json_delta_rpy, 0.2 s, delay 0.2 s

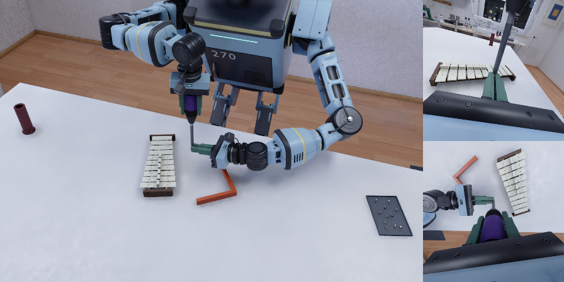R 492 -33 239, 0 -1 -100, 26 -97 1, 38. L 491 -25 84, 1 -99 -13, -100 -1 1, 2. Base. Camera 1372 341 965, -70 -25 -67, -33 94 0

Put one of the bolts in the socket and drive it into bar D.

{"right": {"position": {"x": 0.0, "y": -0.1, "z": 3.2}, "grip": 0.01}, "left": {"grip": 0.00}}
